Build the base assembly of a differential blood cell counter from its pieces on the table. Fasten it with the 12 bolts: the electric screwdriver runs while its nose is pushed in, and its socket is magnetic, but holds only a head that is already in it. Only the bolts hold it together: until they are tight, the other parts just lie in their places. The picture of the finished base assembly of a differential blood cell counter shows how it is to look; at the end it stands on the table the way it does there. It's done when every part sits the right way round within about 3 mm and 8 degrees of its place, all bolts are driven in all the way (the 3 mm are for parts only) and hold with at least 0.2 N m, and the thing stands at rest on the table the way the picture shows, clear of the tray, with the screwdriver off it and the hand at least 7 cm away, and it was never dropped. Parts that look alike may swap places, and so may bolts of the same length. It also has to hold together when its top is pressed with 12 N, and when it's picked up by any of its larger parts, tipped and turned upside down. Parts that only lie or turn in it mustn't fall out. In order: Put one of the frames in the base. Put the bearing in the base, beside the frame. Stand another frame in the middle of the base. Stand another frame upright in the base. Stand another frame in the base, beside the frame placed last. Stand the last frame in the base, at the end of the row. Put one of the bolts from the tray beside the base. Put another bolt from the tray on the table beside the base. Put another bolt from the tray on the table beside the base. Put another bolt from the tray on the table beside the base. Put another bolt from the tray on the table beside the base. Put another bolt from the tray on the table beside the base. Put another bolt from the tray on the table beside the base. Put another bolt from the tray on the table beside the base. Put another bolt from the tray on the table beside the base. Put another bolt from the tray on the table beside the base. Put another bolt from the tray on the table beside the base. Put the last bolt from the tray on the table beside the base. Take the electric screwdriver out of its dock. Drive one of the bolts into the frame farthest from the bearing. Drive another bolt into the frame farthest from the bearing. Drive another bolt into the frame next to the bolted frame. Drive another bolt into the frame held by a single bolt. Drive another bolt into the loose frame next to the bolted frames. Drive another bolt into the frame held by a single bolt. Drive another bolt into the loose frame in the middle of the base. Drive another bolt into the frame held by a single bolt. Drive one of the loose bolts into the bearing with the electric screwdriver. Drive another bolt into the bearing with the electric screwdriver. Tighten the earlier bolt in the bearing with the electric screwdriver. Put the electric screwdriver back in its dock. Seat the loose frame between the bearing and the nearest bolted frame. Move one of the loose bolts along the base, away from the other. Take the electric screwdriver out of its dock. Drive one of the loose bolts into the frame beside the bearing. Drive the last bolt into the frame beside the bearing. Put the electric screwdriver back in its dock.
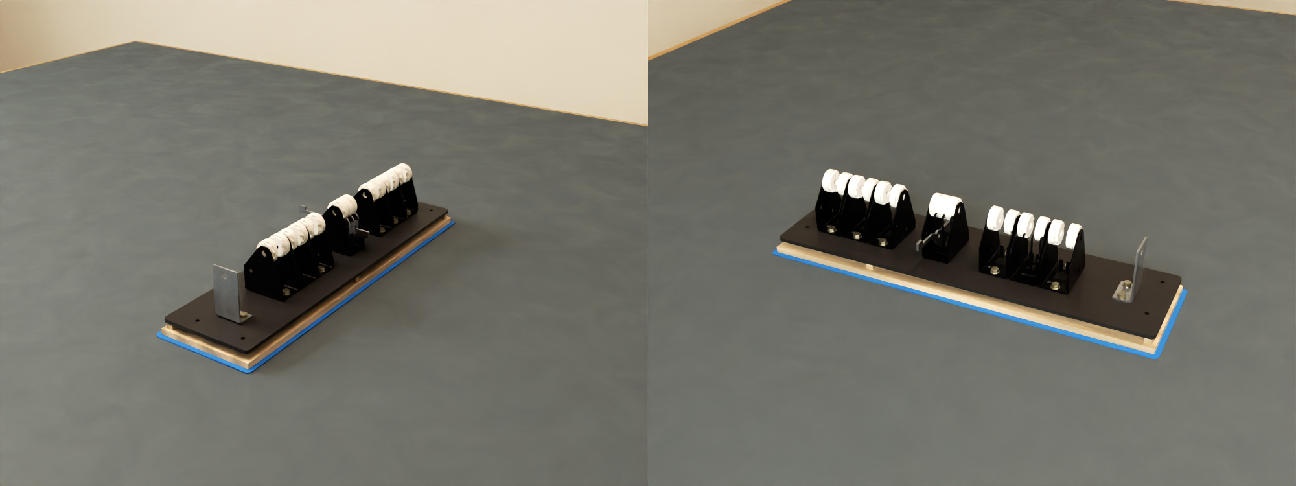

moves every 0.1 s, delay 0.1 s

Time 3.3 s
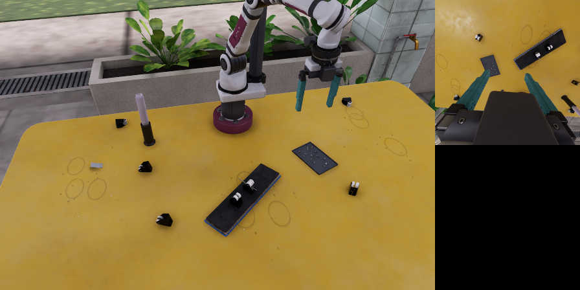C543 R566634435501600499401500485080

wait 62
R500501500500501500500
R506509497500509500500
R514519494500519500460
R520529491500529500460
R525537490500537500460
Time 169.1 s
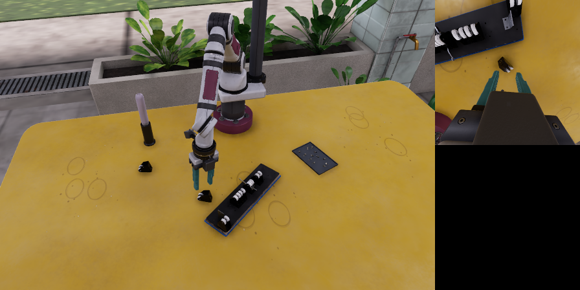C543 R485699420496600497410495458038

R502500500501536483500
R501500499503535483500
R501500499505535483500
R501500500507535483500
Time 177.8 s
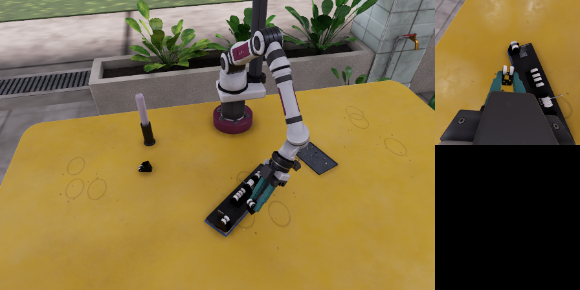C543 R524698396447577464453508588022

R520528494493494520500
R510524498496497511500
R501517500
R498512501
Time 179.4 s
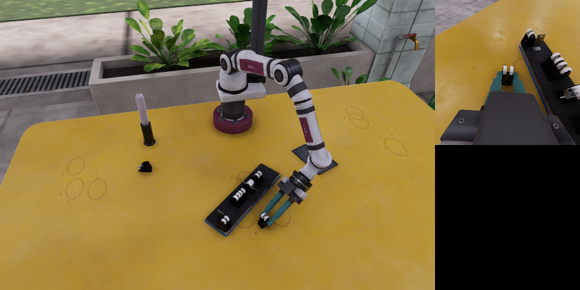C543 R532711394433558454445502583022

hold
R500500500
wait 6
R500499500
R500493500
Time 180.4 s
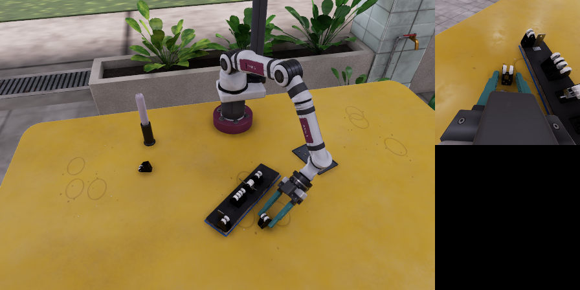C543 R532711394432558454445502583038

R500487500
R500480500
R499475500500501498500
R499475500498506491500
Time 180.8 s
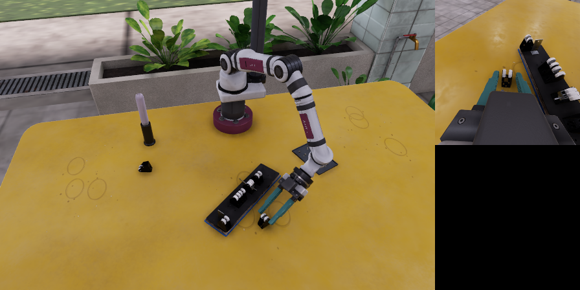C543 R532706394433558454445502583038

R500479499495512484494
R500486500493518477500
R499491500493523472500
R500495500494526471500
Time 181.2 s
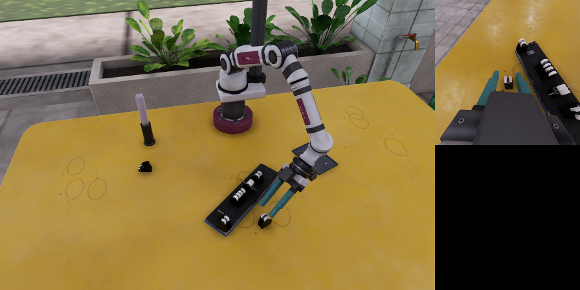C543 R531697394443572462467522592032

R501498500495527472500
R500500500497528473500
R499502501499530475500
R499503501501531476500
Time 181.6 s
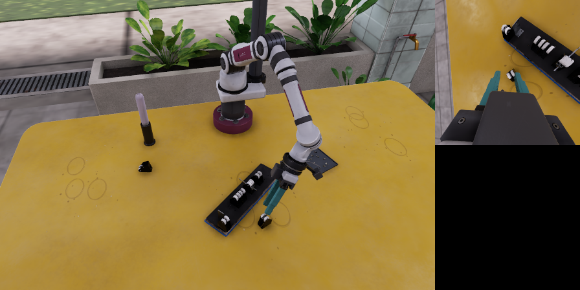C543 R532697394461589475512532594032

R500505500503532477500
R500509501505532479500
R501512502507530481500
R501511501506524486500
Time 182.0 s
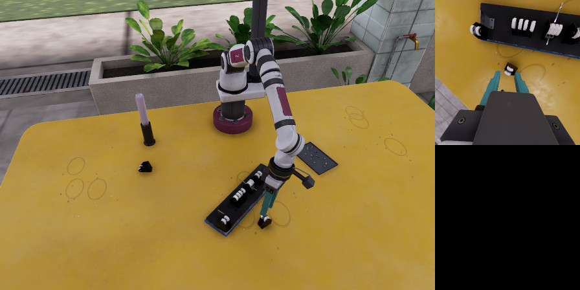C543 R532699395486599492563515576032

R501509500505517491500
R500505500503509495500
hold
hold
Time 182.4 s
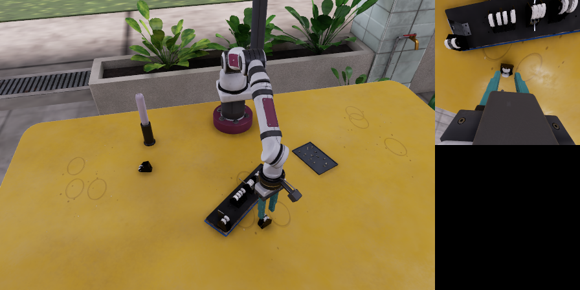C543 R533703395500600502583499556032

hold
hold
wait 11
R500502500
R499507499500501500500
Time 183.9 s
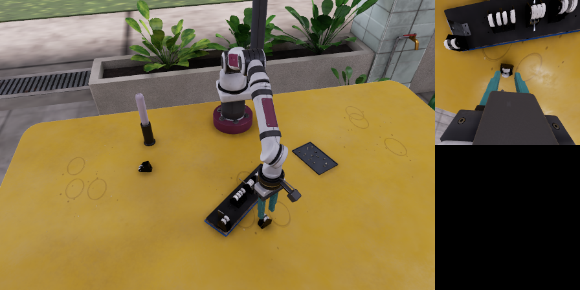C543 R533703395500600502582499557032

R499510498
R500510498
R500509498
R499506499
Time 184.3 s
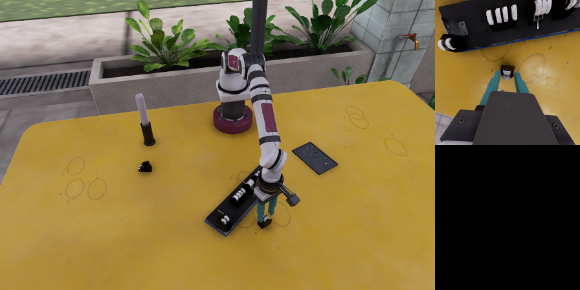C543 R533707395500600502583499556032

R499504500
hold
hold
R500500500
R500500500500500500468
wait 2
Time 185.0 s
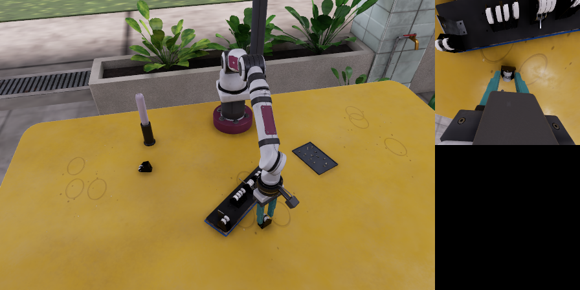C543 R532709395500600502583499556032

hold
hold
hold
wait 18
R500498500
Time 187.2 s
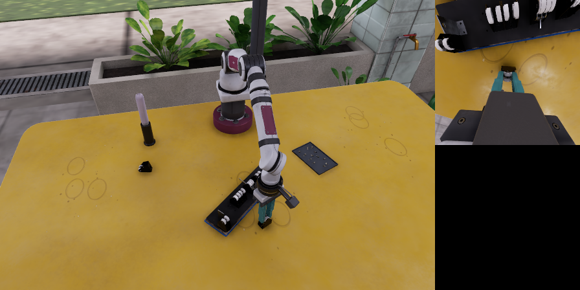C543 R532709395500600502583499556018

R499493500
R499489500
R499487500
R500482503500497500500
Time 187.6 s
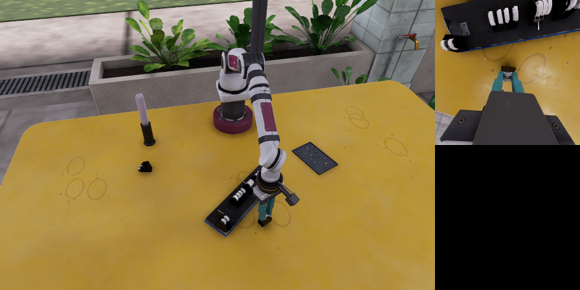C543 R532705395500600502583499556018

R501475509500492500500
R503467515500485500500
R504460521501477500500
R505461527502470500500
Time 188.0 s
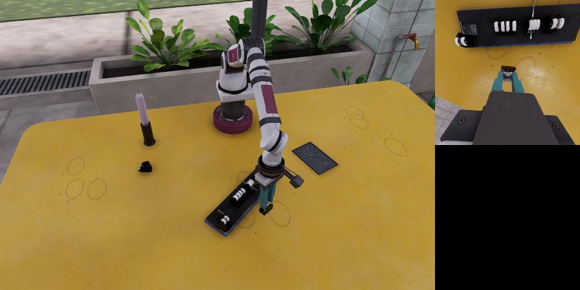C543 R533690401500600500569500573018

R506468532502465500500
R505475535501462501500
R504481536501460501500
R503487535502460500500
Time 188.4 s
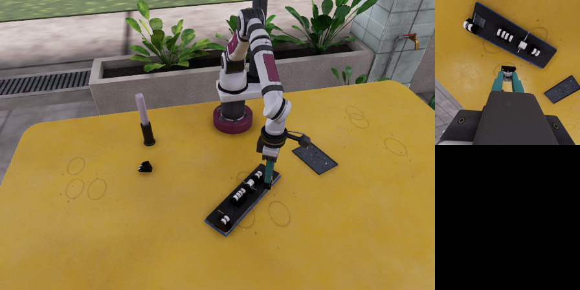C543 R535680413499600499527501596018

R503491534503461500500
R502497533502461500500
R500503534502460500500
R499515533501462500500
